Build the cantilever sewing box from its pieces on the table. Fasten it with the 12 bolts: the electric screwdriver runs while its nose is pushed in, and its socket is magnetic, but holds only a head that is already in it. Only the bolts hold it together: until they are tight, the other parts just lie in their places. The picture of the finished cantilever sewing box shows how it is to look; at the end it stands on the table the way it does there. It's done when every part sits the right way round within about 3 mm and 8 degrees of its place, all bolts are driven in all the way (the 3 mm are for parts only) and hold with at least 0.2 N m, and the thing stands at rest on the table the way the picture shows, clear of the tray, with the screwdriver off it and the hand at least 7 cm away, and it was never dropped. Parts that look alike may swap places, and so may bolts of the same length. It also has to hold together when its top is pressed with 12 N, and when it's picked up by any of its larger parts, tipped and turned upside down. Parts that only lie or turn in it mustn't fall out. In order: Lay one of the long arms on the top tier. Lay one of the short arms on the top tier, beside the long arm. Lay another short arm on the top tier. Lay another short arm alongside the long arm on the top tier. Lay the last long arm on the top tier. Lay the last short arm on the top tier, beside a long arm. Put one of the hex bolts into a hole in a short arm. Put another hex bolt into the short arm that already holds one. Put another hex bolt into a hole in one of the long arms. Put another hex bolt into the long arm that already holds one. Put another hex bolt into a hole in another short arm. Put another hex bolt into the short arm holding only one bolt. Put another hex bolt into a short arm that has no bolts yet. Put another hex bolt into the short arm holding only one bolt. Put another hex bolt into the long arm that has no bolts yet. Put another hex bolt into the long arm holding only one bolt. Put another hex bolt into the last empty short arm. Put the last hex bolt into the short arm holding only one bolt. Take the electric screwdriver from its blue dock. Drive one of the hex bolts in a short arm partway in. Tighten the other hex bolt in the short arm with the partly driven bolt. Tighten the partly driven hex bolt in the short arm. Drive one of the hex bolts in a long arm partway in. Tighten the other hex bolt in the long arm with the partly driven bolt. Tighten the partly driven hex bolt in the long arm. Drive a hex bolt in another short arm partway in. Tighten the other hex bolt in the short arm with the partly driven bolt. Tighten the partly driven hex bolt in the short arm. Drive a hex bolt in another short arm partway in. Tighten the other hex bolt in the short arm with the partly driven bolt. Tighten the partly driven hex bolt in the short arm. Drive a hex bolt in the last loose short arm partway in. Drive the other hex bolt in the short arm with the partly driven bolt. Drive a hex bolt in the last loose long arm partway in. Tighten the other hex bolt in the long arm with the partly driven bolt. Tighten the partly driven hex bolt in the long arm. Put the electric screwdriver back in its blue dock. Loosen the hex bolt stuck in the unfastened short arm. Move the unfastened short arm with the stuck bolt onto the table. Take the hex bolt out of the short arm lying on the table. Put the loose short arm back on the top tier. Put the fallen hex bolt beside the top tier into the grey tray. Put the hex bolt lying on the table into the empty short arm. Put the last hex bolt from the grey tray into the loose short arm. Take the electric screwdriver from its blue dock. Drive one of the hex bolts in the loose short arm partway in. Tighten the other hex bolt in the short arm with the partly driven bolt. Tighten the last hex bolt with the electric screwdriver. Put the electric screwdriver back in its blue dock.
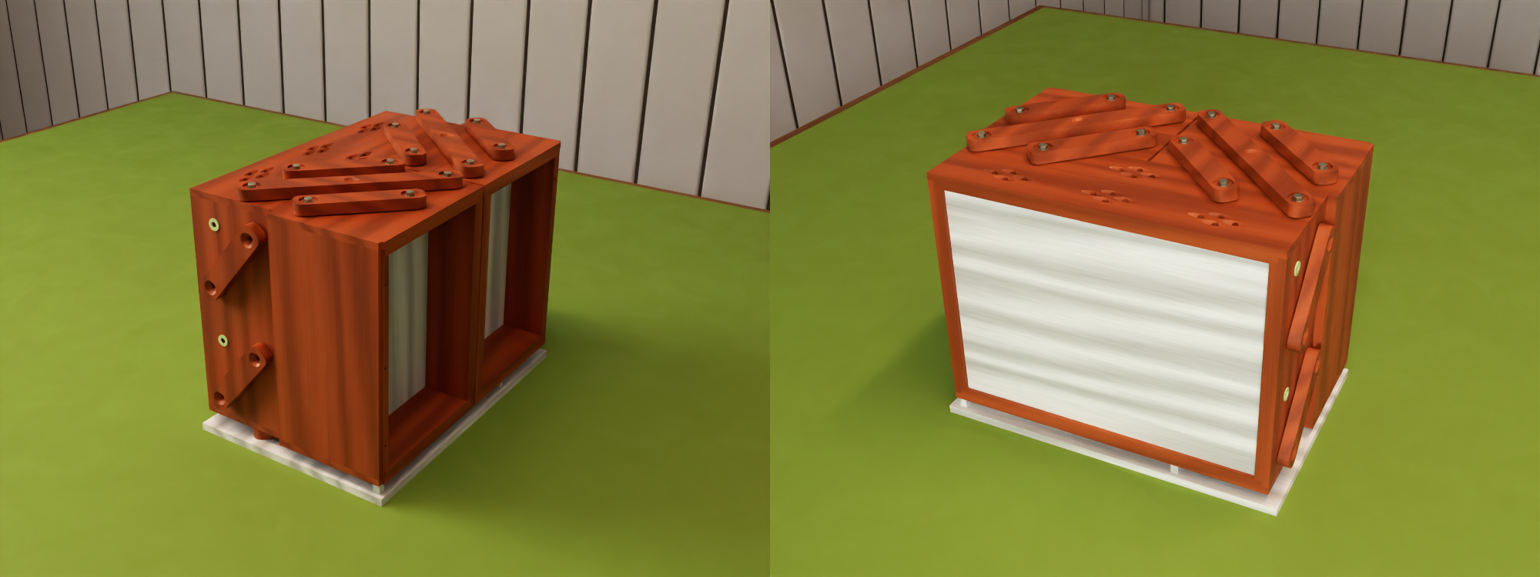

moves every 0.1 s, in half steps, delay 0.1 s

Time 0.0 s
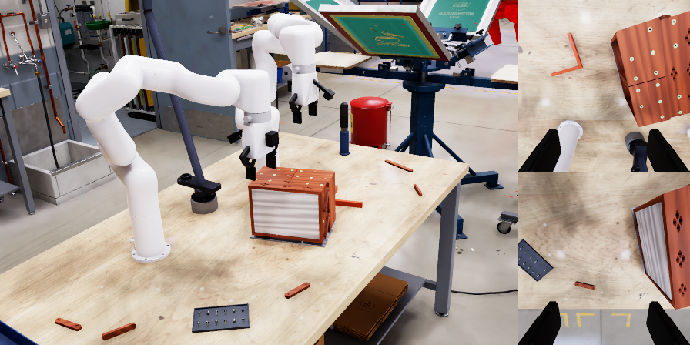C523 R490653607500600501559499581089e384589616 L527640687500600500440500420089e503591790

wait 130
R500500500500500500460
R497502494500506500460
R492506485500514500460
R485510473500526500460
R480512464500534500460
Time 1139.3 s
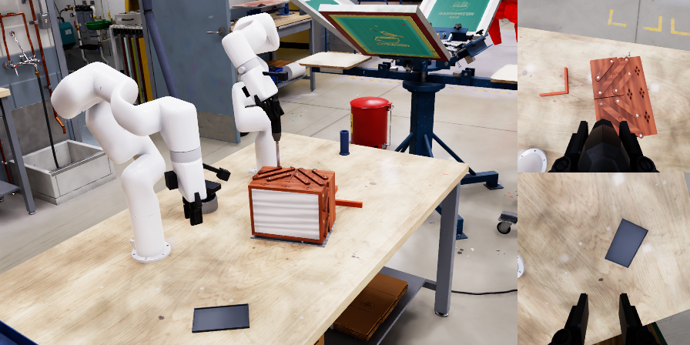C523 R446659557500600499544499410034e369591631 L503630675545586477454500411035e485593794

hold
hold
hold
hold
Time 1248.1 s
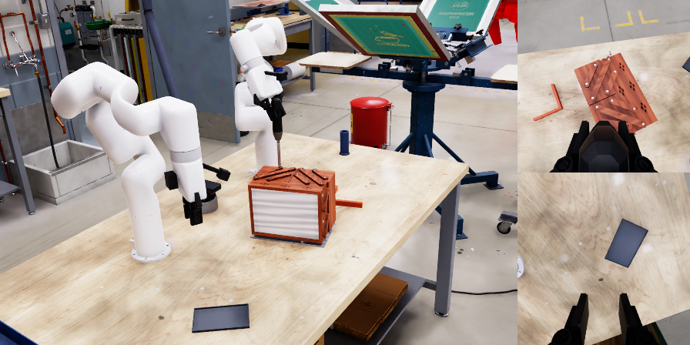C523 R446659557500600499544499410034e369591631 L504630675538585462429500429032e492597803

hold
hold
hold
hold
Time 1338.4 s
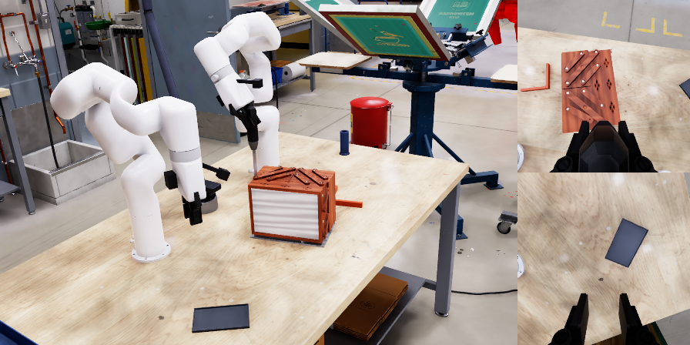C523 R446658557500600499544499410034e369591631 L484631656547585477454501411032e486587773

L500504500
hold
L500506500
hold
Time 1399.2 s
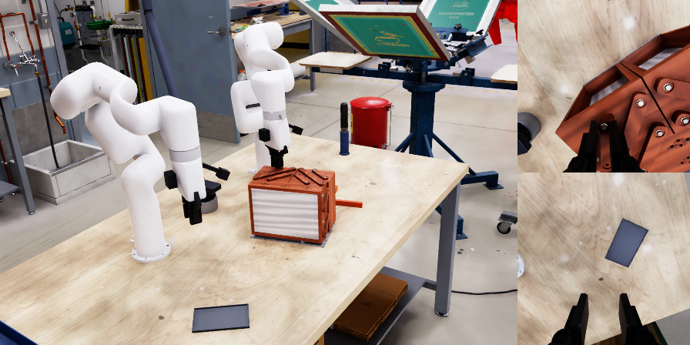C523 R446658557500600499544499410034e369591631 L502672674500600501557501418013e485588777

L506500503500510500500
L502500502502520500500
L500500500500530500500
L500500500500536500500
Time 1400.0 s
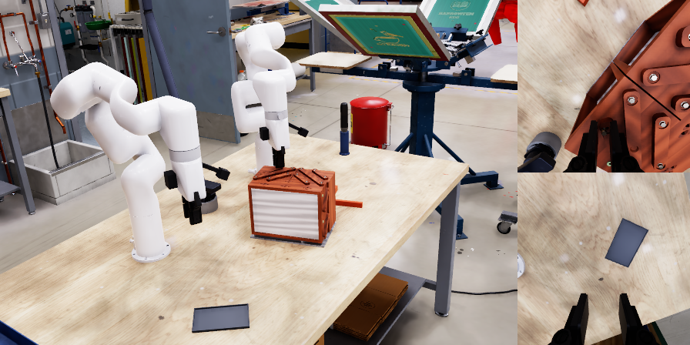C523 R446658557500600499544499410034e369591631 L503673675500600501526501403013e486588778

L500500500500540500500
L500500500500540500500
L500500500500540500500
L500500500500538500500
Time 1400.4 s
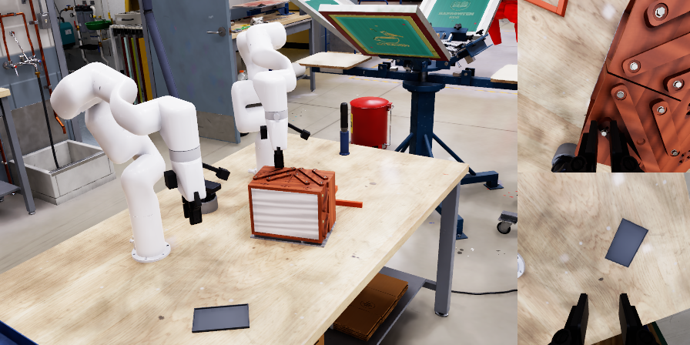C523 R446658557500600499544499410034e369591631 L503673675500600501497501400013e488588778

L500500500500538500500
L498500500500540500500
L500500500500540500500
L500500500502538500500
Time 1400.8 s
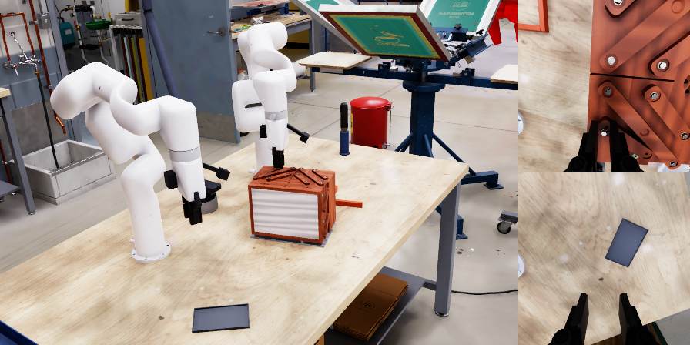C523 R446658557500600499544499410034e369591631 L503673675500600500469501405013e489588778

L500500500502538500500
L500500500500540500500
L502500500500540500500
L498500500500538500500
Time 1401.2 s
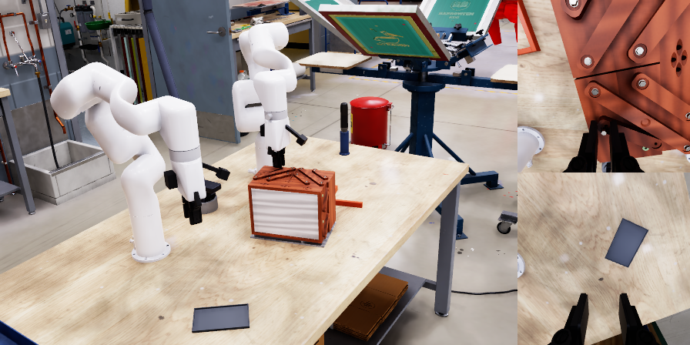C523 R446658557500600499544499410034e369591631 L503673675501600501444501417013e490588778

L500500500500536500500
L502500500500528500500
L500500500500522500500
hold
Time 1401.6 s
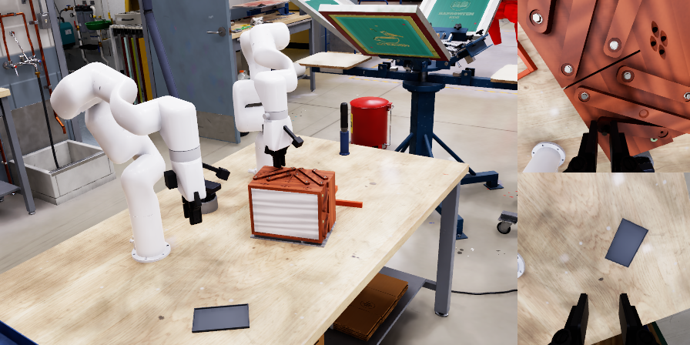C523 R446658557500600499544499410034e369591631 L503673675501600500425501434013e491588779

hold
L500500500500500500500
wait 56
L500502500
hold
hold
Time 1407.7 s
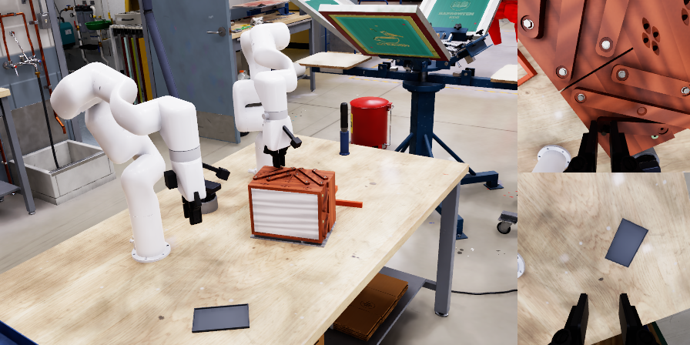C523 R446658557500600499544499410034e369591631 L503673675501600500422501438013e491588779

L500500500500500500487
hold
hold
hold
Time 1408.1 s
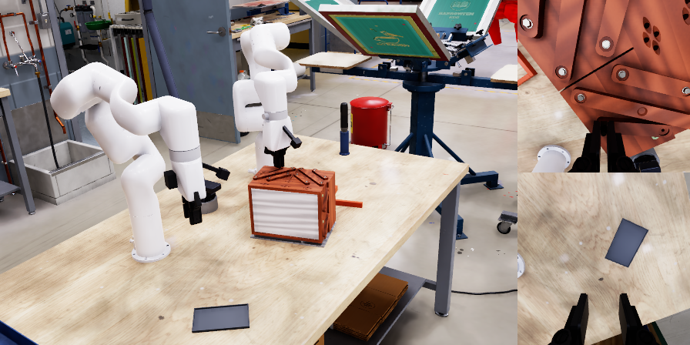C523 R446658557500600499544499410034e369591631 L503673675501600500422501438007e491588779

hold
hold
hold
hold
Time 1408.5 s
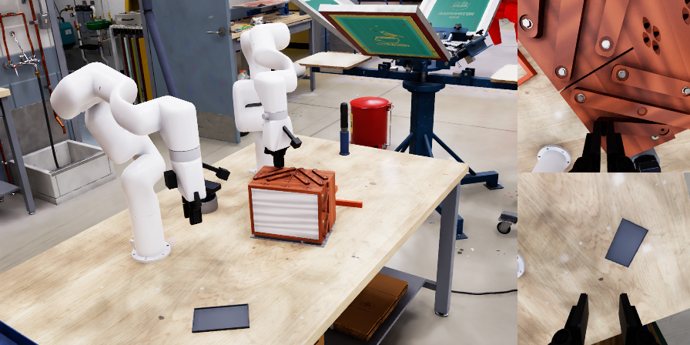C523 R446658557500600499544499410034e369591631 L503673675501600500422501438006e491588779

hold
hold
hold
hold
hold
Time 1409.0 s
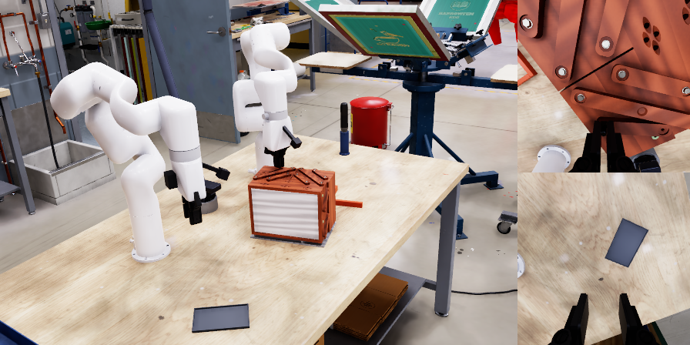C523 R446658557500600499544499410034e369591631 L503673675501600500422501438006e491588779

L500500500500494500500
L500500500500486500500
L500500500500480500500
L500500500500478500500
L500500500500474500500
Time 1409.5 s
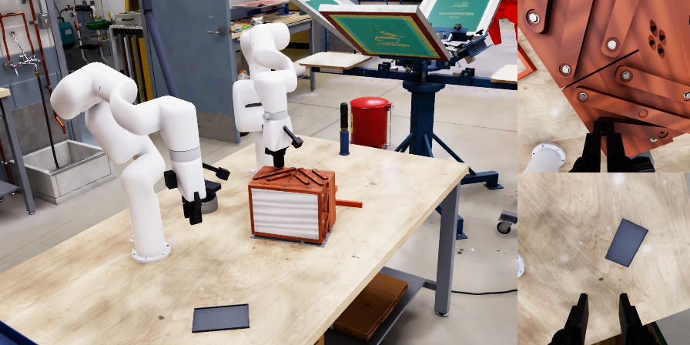C523 R446658557500600499544499410034e369591631 L503673675501600500427501431006e491588779

L500500500500466500500
L500500500500460500500
L500500500500460500500
L500500500500460500500
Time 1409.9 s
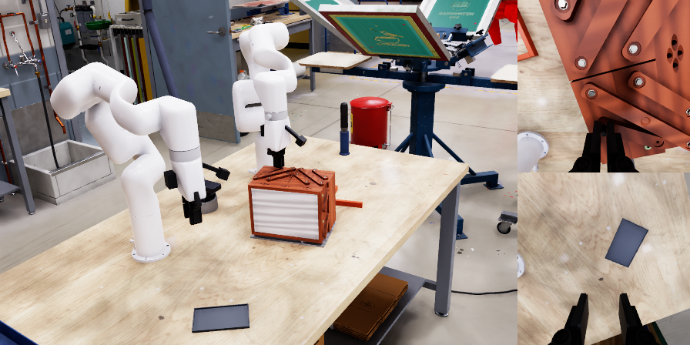C523 R446658557500600499544499410034e369591631 L503673675501600501445501417006e490588778

L500498500500460500500
L500498500500460500500
L500498500500460500500
L500498500500458500500
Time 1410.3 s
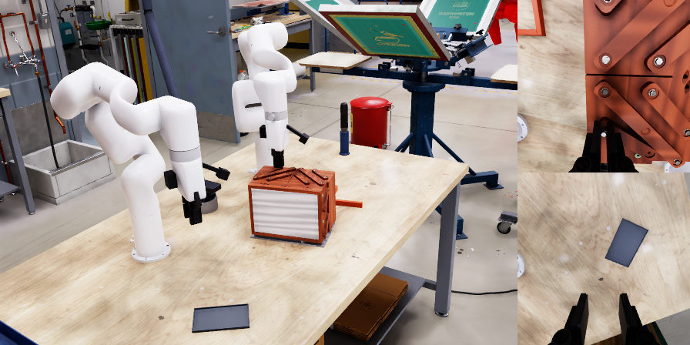C523 R446658557500600499544499410034e369591631 L503673675500600501470501405006e489588778

L500498500502458500500
L500498500502460500500
L502498500500460500500
L502498500500458500500
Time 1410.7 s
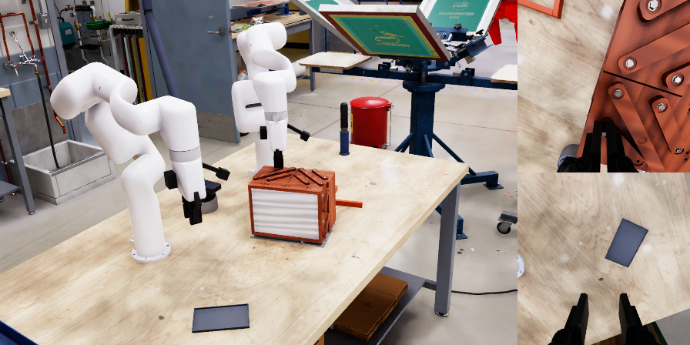C523 R446658557500600499544499410034e369591631 L503673675500600501498501400006e488588778

L502498502500458500500
L502498500500460498500
L502498500500460498500
L502498500500458500500
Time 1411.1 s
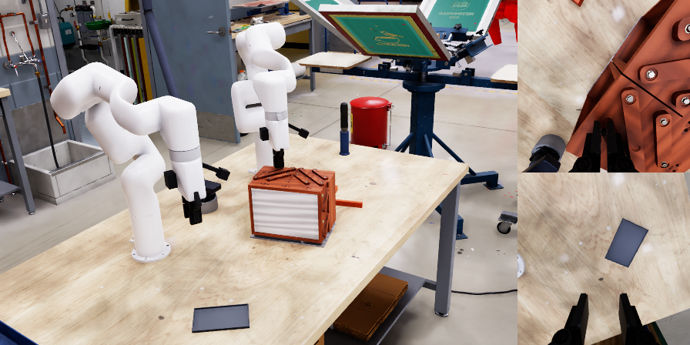C523 R446658557500600499544499410034e369591631 L503673675500600501527501404006e487588778

L502498502500458500500
L502498502502460500500
L500498502502460500500
L500498502500458500500
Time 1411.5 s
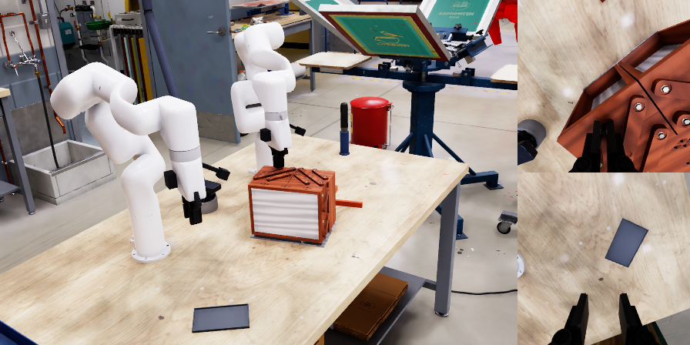C523 R446658557500600499544499410034e369591631 L503673675500600501553501415006e485588777

L500498502500458500500
L500500502500458500500
L500500502502458500500
L500500502500460500500
